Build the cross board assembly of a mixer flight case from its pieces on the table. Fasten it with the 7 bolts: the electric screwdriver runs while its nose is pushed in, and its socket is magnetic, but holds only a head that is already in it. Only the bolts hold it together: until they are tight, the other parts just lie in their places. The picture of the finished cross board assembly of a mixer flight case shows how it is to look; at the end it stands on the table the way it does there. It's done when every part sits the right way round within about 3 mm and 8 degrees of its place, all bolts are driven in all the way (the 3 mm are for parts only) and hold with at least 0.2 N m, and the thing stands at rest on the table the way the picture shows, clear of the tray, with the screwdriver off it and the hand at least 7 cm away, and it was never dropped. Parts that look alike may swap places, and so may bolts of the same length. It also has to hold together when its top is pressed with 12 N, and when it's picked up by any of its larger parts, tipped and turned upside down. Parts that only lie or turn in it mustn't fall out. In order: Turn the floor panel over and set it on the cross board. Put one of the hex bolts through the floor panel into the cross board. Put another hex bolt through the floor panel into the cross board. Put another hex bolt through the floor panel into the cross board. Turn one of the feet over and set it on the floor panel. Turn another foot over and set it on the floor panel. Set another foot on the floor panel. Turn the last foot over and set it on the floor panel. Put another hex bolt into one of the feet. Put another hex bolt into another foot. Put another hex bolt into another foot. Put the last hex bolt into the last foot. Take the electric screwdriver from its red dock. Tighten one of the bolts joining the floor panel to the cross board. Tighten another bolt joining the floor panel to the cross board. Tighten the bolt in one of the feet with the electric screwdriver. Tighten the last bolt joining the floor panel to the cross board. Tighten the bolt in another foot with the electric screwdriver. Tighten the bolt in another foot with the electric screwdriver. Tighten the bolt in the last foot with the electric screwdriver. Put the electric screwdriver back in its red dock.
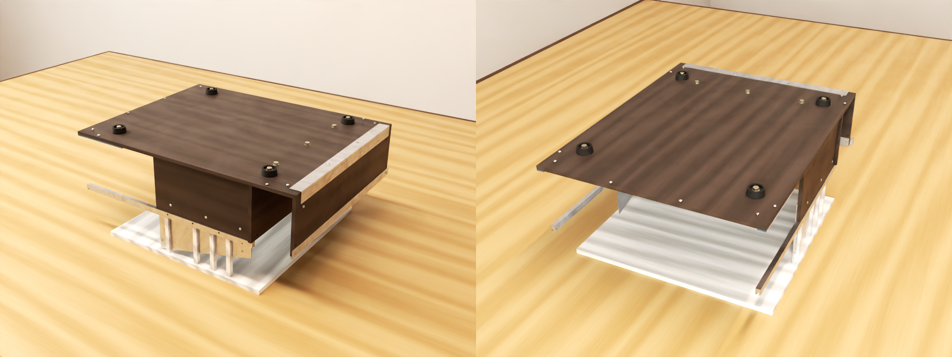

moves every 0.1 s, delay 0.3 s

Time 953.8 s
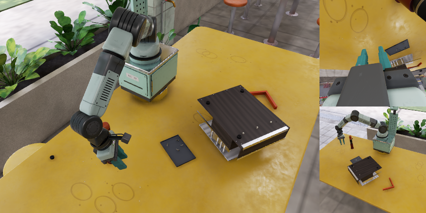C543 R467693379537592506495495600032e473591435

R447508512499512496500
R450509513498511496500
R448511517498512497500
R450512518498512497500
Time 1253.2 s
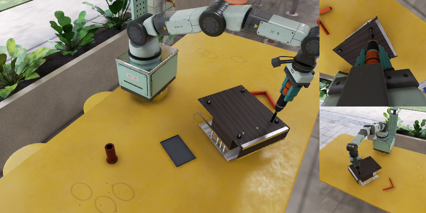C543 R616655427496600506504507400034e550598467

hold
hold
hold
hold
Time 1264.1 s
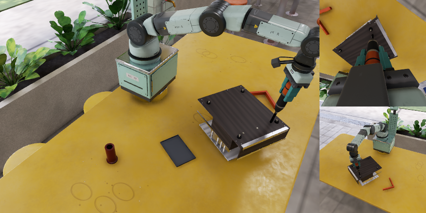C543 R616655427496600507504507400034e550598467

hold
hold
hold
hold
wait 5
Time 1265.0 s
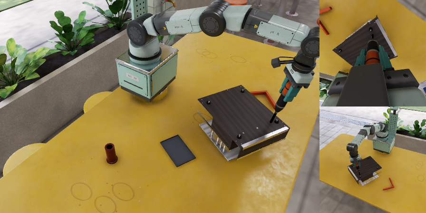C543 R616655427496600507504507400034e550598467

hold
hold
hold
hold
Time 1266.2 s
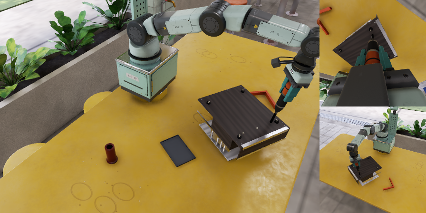C543 R616655427496600507504507400034e550598467

hold
hold
hold
hold
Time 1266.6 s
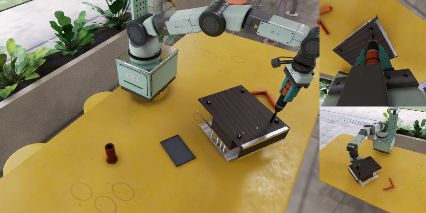C543 R616655427496600507504507400034e550598467

hold
hold
hold
hold
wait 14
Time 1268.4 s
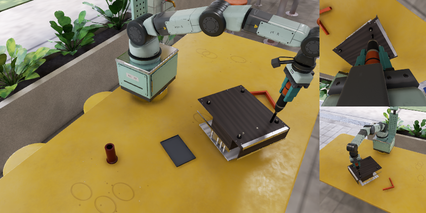C543 R616655427496600507504507400034e550598467

hold
hold
hold
hold
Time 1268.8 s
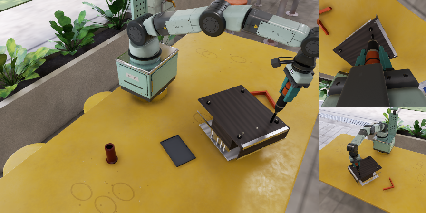C543 R616655427496600507504507400034e550598467

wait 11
R500500500
hold
R499500501499500500500
R498500502498500499500
R498500503498500499500
R498500502498500499500
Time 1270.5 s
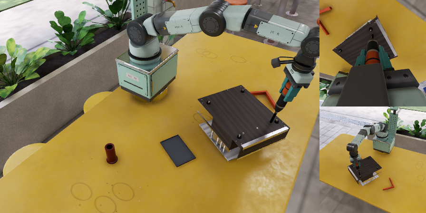C543 R616655427496600506504507400034e550598467

R498500503498500499500
R497500503498500499500
R498500503498500499500
R498499503498500499500
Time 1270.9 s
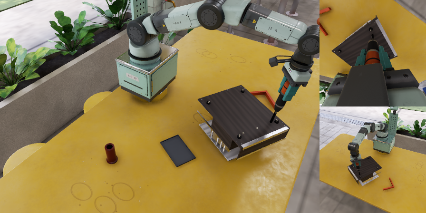C543 R616655428498600503504503400034e548592468

R498500503
R498500502499500500500
hold
hold
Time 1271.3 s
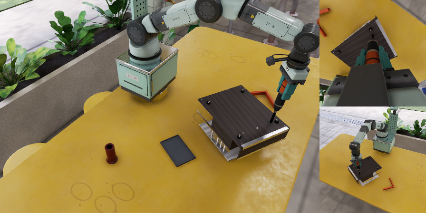C543 R615655429500600500504500400034e546586470

hold
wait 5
Re503499505
hold
hold
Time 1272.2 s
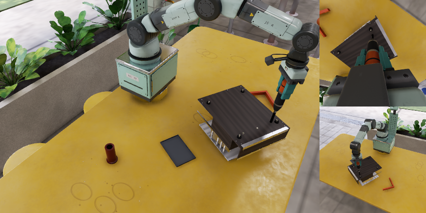C543 R615655429500600500504499400034e545585471

hold
hold
hold
hold
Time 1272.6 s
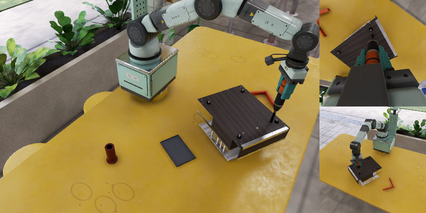C543 R615655429500600499504499400034e545584472

hold
hold
hold
hold
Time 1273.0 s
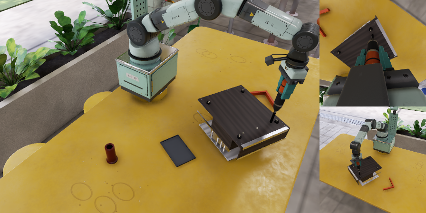C543 R615655429500600499504499400034e545584471

hold
hold
hold
hold
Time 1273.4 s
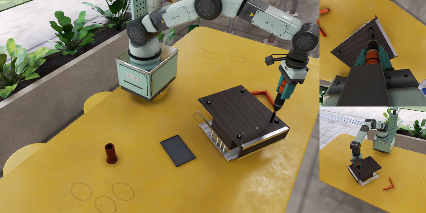C543 R615655429500600499504499400034e545584471

hold
hold
hold
hold
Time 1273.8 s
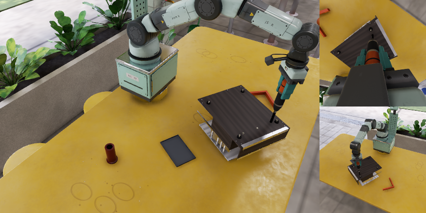C543 R615655429500600499504499400034e545584471

hold
hold
hold
hold
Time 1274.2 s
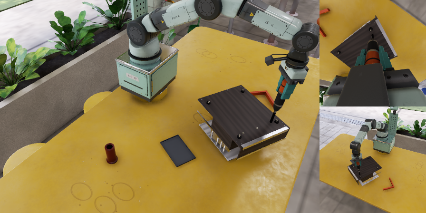C543 R615655429500600499504499400034e545584471

hold
hold
hold
hold
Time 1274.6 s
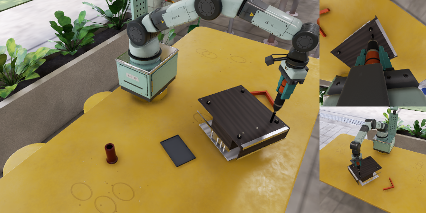C543 R615655429500600499504499400034e545584471

hold
hold
hold
hold
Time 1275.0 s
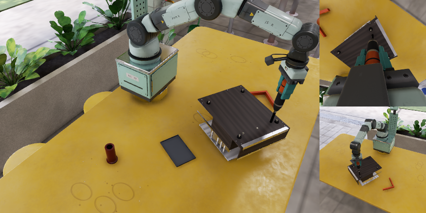C543 R615655429500600499504499400034e545584471

hold
hold
hold
hold
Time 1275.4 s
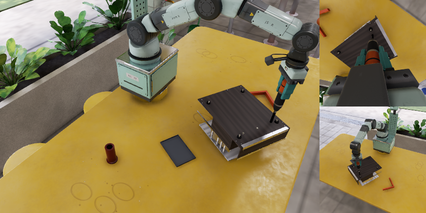C543 R615655429500600499504499400034e545584471

hold
hold
hold
hold
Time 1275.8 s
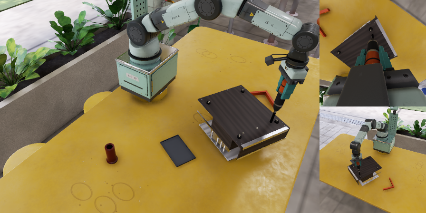C543 R615655429500600499504499400034e545584471

hold
hold
hold
hold
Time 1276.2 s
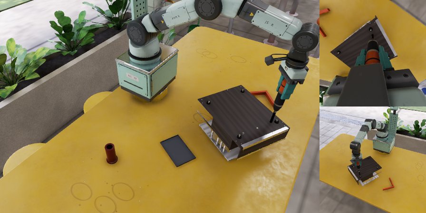C543 R615655429500600499504499400034e545584471

hold
hold
hold
hold
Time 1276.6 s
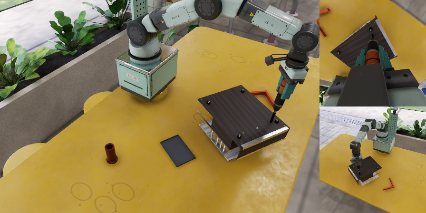C543 R615655429500600499504499400034e545584471

hold
R500501501
R500502501
R500503501
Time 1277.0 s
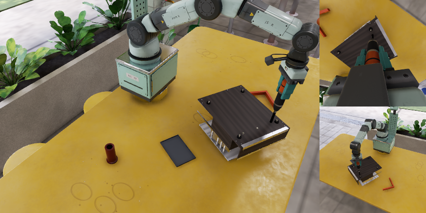C543 R615655429500600499504499400034e545584471

R500504500
R500504500
R500504500
hold
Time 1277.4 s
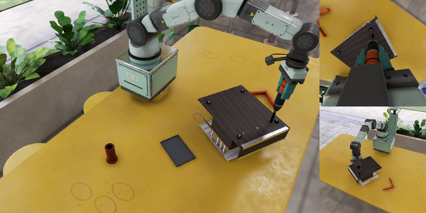C543 R615655429500600499504499400034e546585472

hold
hold
R500504501
hold
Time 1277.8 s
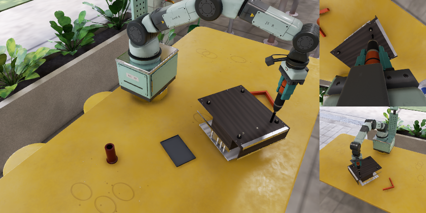C543 R615656429500600499504499400034e546585471

hold
hold
hold
hold
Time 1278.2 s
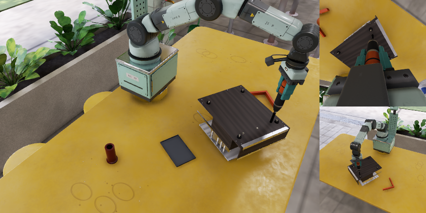C543 R615656429500600499504499400034e546585472

hold
hold
R500504500
hold
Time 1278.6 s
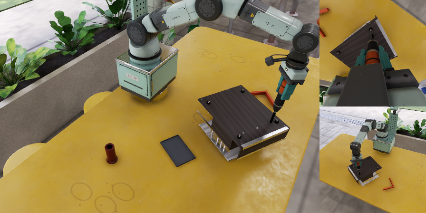C543 R615656429500600499504499400034e546585472

hold
hold
hold
hold
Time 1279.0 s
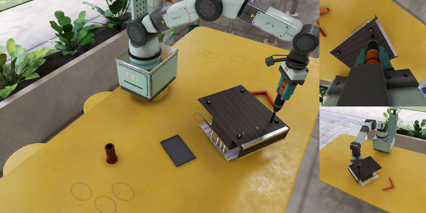C543 R615656429500600499504499400034e546586471

hold
hold
R500504500
hold
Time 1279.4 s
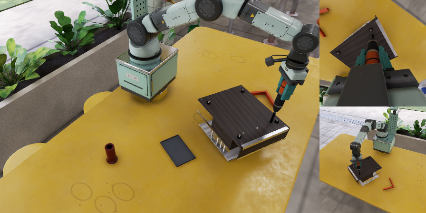C543 R615656429500600499504499400034e546585471

hold
hold
hold
hold
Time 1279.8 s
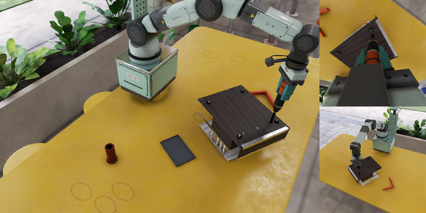C543 R615656429500600499504499400034e546586471

R500503501
hold
hold
R500504500
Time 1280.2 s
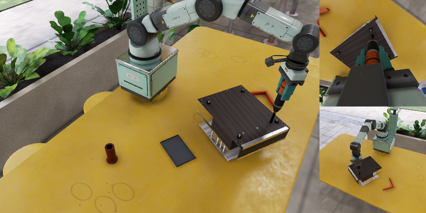C543 R615656429500600499504499400034e546586471

hold
hold
hold
hold
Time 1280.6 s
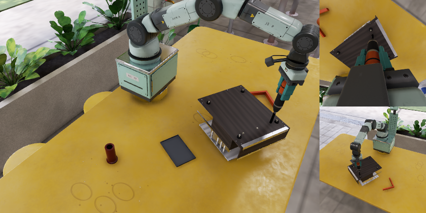C543 R615656429500600499504499400034e546586471

hold
hold
hold
hold
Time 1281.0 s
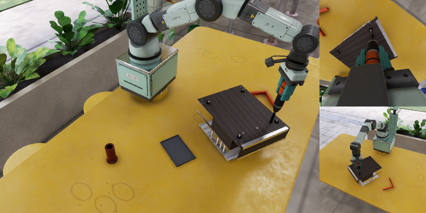C543 R615657429500600499505499400034e546586471

hold
hold
hold
hold
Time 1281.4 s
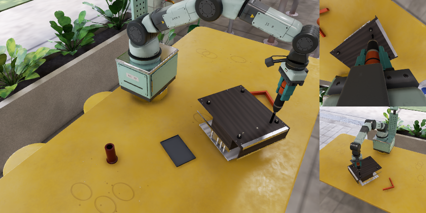C543 R615657429500600499504499400034e546586471

hold
hold
hold
hold
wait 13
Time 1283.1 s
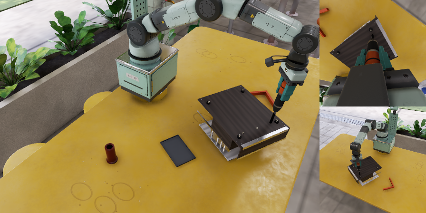C543 R615657429500600499504499400034e546586471

hold
hold
hold
hold
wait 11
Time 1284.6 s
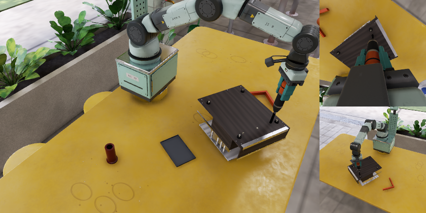C543 R615657429500600499504499400034e546586471

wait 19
R500502500
R500500500
R500499500
R499499500500498500500
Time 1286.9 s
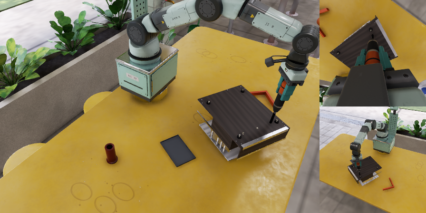C543 R615657429500600499504499400034e546586471

R500498500500496500500
R500492500
R500485500
R500481500
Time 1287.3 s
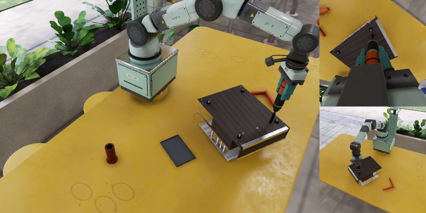C543 R615656429500600499506499400034e546585471

R501484500
R502487501
R505488501
R509486501
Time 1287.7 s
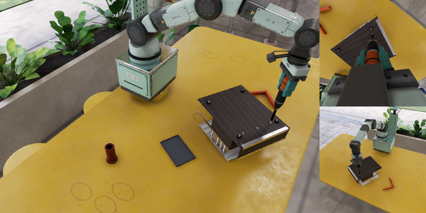C543 R615651429499600500508500400034e545585472

R512484501
R513486502
R511491502
R507496501
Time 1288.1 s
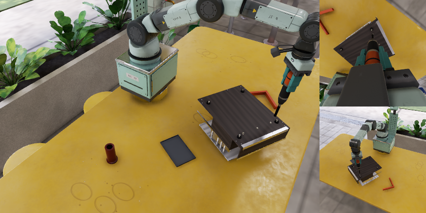C543 R617647430500600500508500400034e547586472

R504499500
hold
hold
hold
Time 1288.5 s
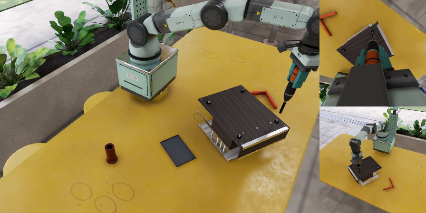C543 R621643431500600500508500400034e552594472

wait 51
R500501500
R499504500
R499508500
R498510500500500499500
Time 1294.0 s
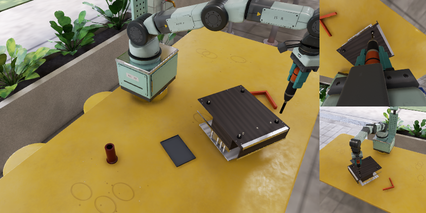C543 R622643431500600500508500400034e552595472

R498512500
R498511500
R499510500
R500507500
